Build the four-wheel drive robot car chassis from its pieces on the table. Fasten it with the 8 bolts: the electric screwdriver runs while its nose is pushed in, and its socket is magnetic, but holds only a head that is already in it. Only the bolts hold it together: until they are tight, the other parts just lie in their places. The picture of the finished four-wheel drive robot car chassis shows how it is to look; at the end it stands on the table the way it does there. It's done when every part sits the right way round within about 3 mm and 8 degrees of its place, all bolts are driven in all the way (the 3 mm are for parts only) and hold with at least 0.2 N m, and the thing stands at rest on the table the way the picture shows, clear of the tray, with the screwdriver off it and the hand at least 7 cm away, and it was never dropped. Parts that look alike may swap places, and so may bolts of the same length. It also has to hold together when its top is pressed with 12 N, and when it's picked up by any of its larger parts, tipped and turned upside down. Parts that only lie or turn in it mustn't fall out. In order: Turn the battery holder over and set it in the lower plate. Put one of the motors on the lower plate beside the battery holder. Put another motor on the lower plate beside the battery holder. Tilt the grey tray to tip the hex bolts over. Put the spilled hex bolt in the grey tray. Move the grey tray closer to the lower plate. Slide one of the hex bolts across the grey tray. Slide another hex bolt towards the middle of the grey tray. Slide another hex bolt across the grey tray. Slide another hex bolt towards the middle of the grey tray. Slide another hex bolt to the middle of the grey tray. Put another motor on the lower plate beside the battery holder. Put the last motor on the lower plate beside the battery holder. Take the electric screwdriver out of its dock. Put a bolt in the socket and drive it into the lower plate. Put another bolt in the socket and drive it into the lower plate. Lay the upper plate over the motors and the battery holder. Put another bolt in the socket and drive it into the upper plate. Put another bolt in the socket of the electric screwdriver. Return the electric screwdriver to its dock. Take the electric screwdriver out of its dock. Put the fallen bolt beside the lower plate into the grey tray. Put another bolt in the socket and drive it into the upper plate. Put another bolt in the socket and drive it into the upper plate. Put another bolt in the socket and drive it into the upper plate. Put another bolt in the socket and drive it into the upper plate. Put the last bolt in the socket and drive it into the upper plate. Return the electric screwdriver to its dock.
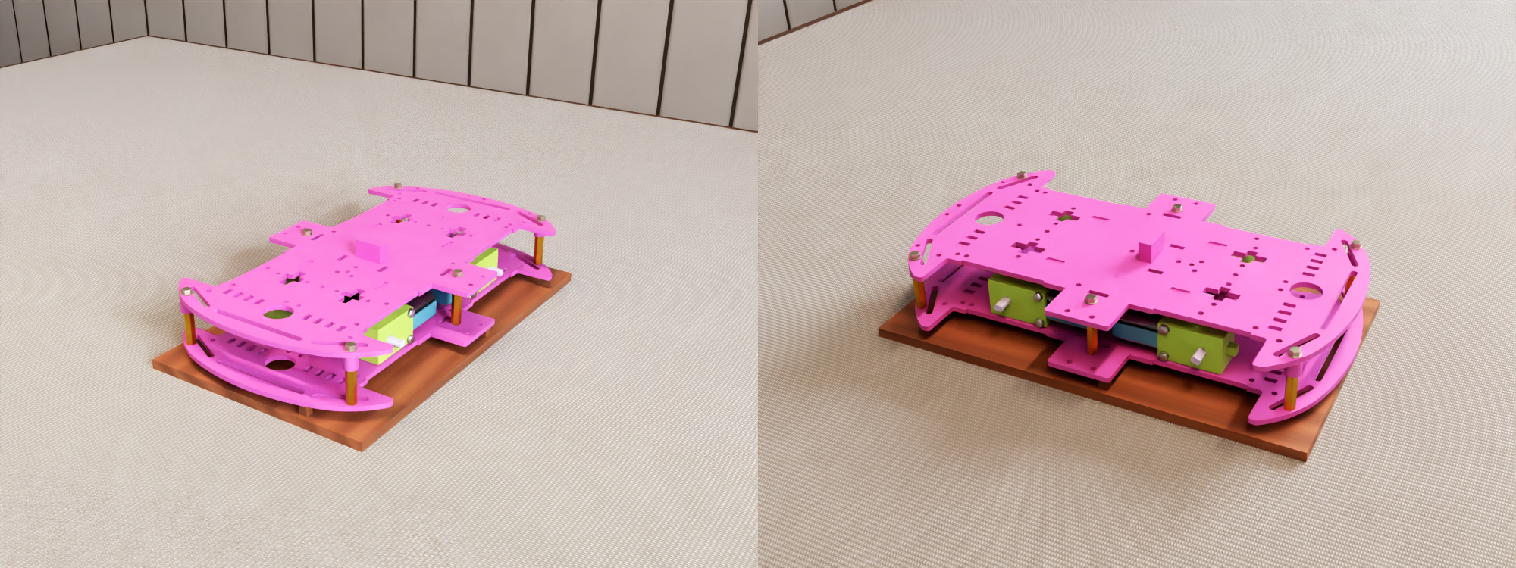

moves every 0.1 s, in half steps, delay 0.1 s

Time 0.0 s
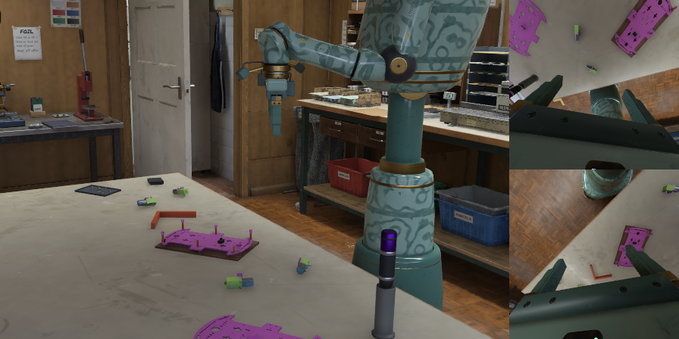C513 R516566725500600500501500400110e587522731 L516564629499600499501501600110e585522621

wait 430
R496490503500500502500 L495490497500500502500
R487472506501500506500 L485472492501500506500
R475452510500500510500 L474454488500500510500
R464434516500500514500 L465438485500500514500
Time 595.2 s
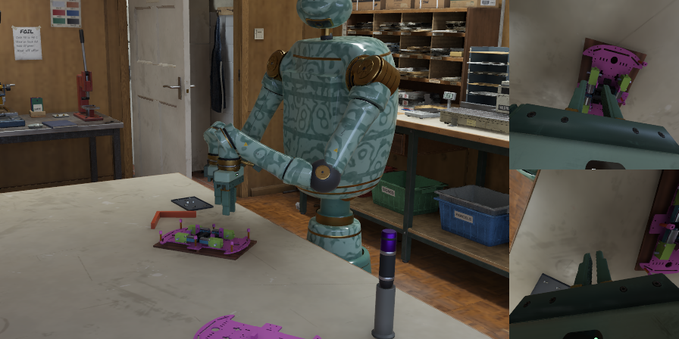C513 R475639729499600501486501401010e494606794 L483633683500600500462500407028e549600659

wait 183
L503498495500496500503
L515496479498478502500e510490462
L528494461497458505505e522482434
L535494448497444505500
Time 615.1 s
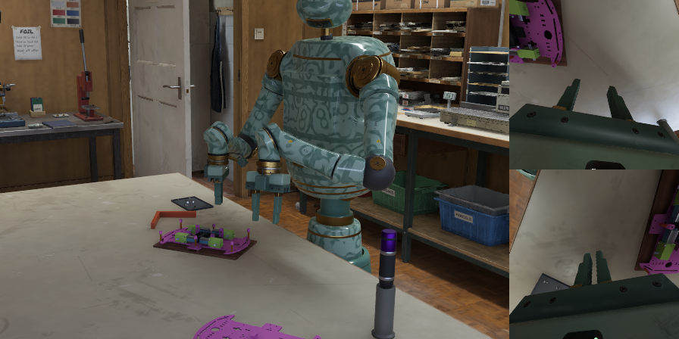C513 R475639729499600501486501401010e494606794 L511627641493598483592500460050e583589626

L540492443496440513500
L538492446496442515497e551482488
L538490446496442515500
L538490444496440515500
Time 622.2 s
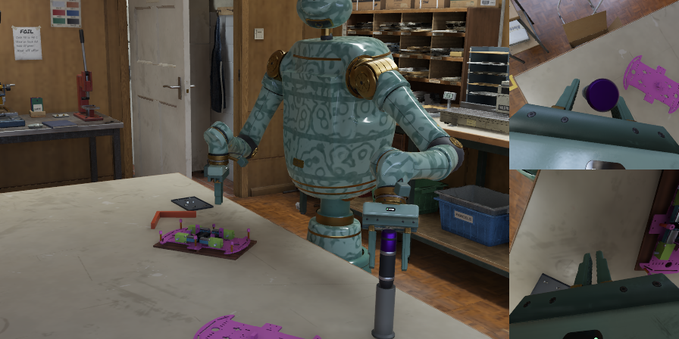C513 R475639729499600501486501401010e494606794 L569619543490584446402501519052e620578627

L500500500498500500460
L500500500500500500460
hold
hold
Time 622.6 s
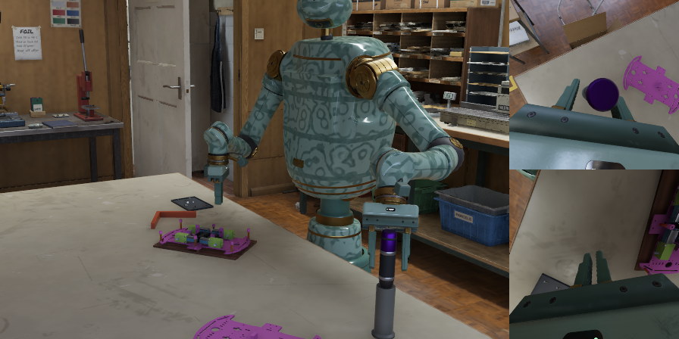C513 R475639729499600501486501401010e494606794 L569620543490583446402501519052e620578627

L500498502500500500460
L502500502500500500490
L502498502500500500490
L502498502500500500490
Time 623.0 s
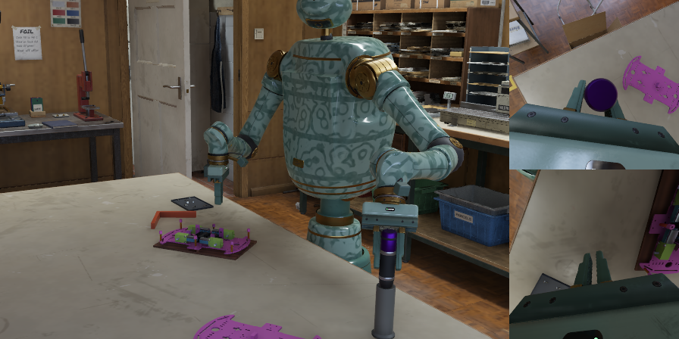C513 R475639729499600501486501401010e494606794 L568619543490583446402500519032e620579627

hold
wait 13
L502488502
L502472500
L502454500
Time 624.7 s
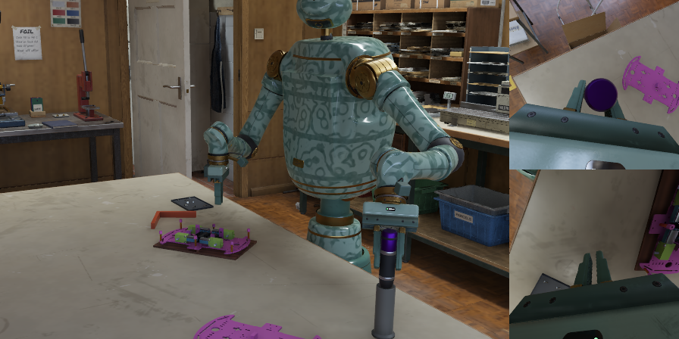C513 R475639729499600501486501401010e494606794 L569618543490583446402501519032e620578627

L502446502
L500438502
L500426502
L500422502
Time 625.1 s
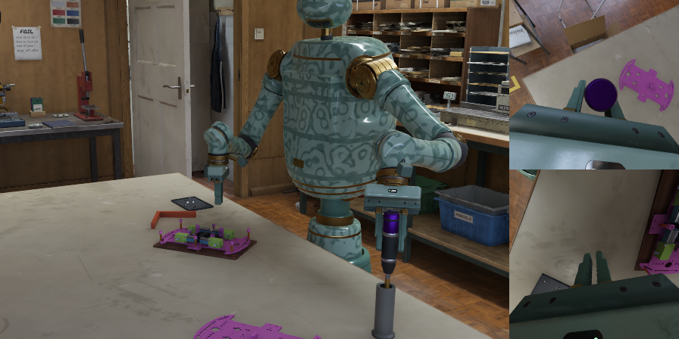C513 R475639729499600501486501401010e494606794 L569604543490583446402501519032e622573624

L500424500
L500436500
L500454502
L500472500
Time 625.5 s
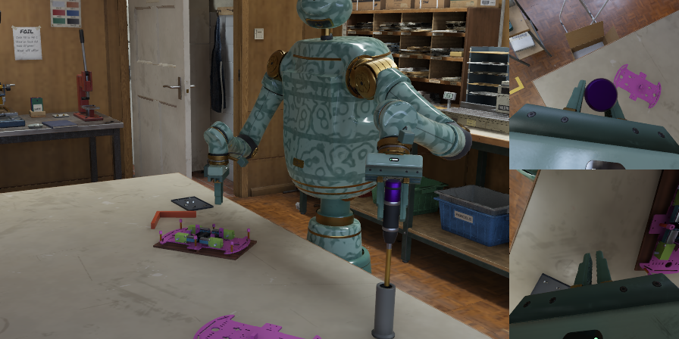C513 R475639729499600501486501401010e494606794 L569590543490583446402501519032e622567621

hold
hold
L500498502
hold
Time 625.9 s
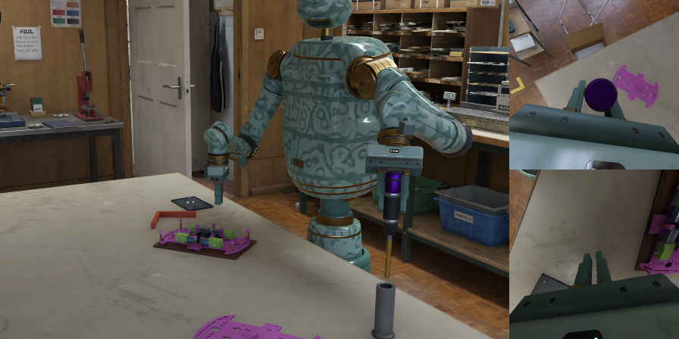C513 R475639729499600501486501401010e494606794 L569589543490583446402501519032e622566621

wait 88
R500500502
R495502519500494500500e493494521 L491498518500502500500
R486506541500488500500e483486547 L476500540502504502500
R477512560500480500500 L463502560505508503500
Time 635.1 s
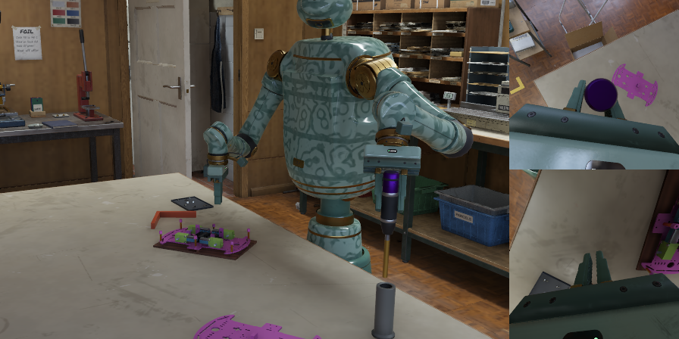C513 R473640735499600501492501400010e493605799 L565590549488584447402500521032e623567622

R471516575500474500500 L454504572505510503500
R468516584500474500500 L451504576507510503500
R471516585500474498500 L449504579507512505500e501510506
R471516585500472498500 L450504583507512505500
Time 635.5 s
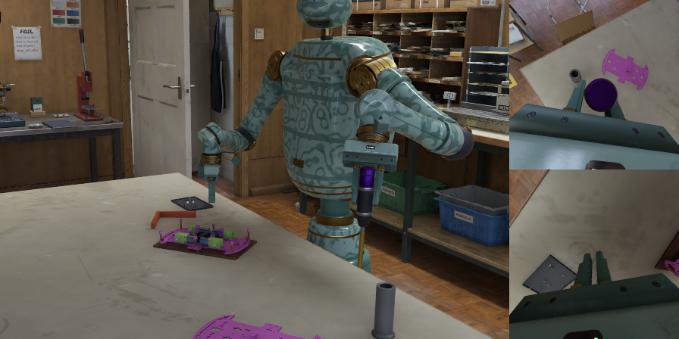C513 R466644753500600500513501401010e494601816 L554591566481585451405496529032e624569623

R469516586500472500500 L450504585507512505500
R468516584500472500500 L450504585507512505500
R472516579500474500500e517472556 L450504583507512503500
R477512564500480500500 L448504581507512503500
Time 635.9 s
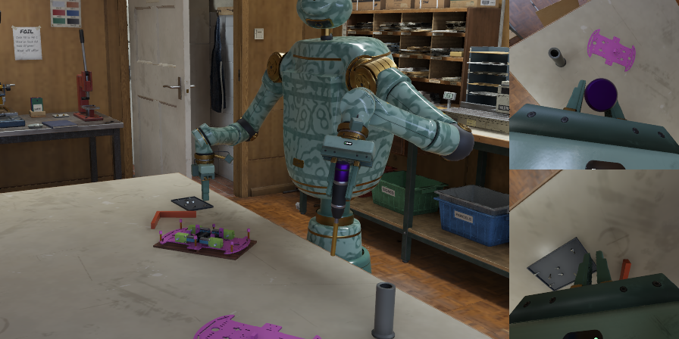C513 R460647769500600500531500405010e497594830 L545592582476587456407492536032e624568623

R485508545500486500500 L448504581507512505500e485484484
R491506524500492502500 L448504583507512505500
L446504583507512505500e474478476
L448506583509512505500
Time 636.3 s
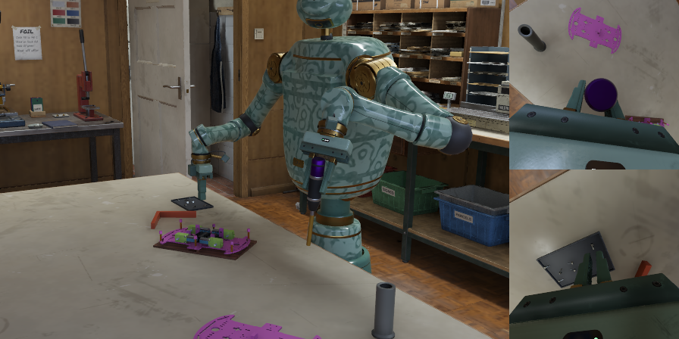C513 R457649775499600500537500407010e498592835 L532594602469588464411487545032e620563618

L448508585509512505500e459500482
L448504583507510505500
L446502583507512505500e435542496
L446504585507512505500
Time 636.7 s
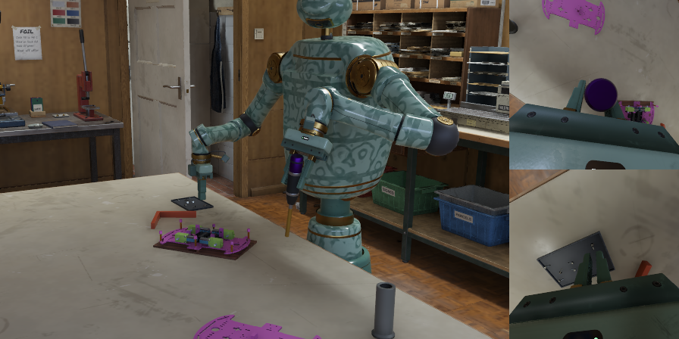C513 R457648775499600500537500407010e498592834 L520595620464589471416482551032e608567615

L448506585507512505500
L450506585507512505500
L450506583507512505500e426548519
L452504582507512505500
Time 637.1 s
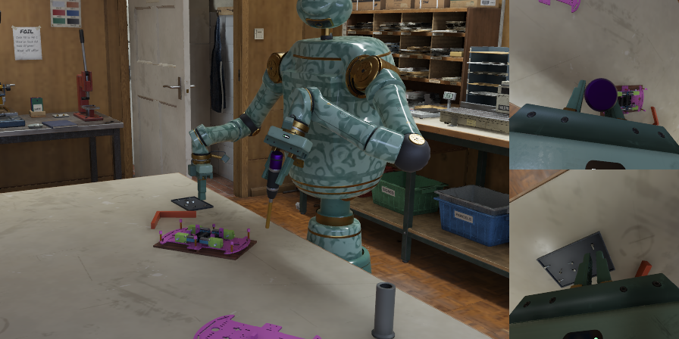C513 R457648775499600500537500407010e498592834 L509597639459589479421477558032e592578618

L452504582507512505500
L450504583505512505500
L446504583507510505500e421534536
L450504583507510505500
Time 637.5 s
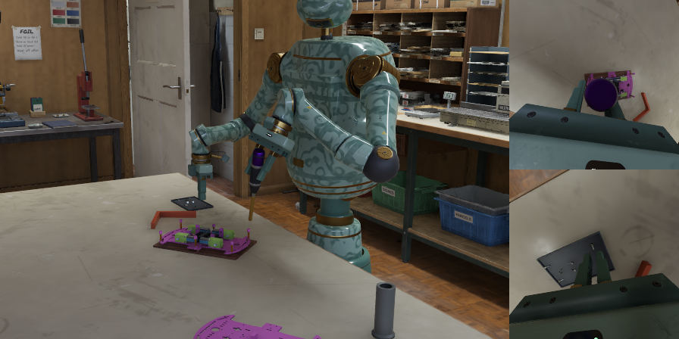C513 R457649775499600500537500407010e498592834 L497599657454588486427472563032e575585624

L454504584507512505500
L454502582507512503500e439526548
L452502582507512503500
L453502578507512505500
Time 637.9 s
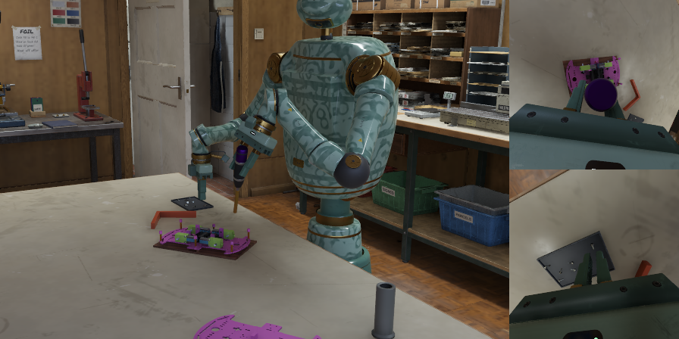C513 R457648775499600500537500407010e498592834 L487600675451587494434468568032e560590635

L458502571507510505500
L468502557505508503500
L478500542503506504500
L489500524
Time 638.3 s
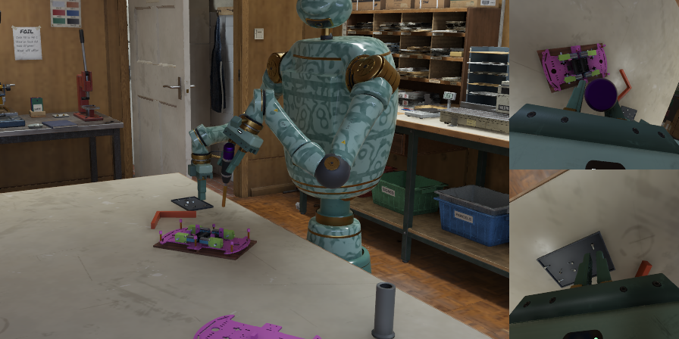C513 R457649775499600500537500407010e498592834 L480601686449586499438465570032e552592643

hold
L502498500
hold
hold
hold
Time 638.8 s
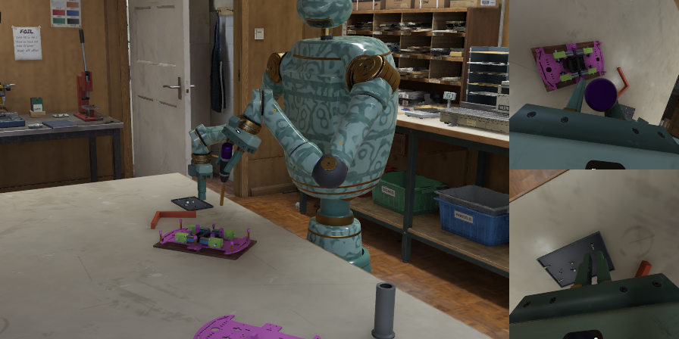C513 R457648775499600500537500407010e498592834 L480601687449586499438464570032e551593644

hold
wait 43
R502506502500498500500
R502520502500496500500
R502526500500496498500
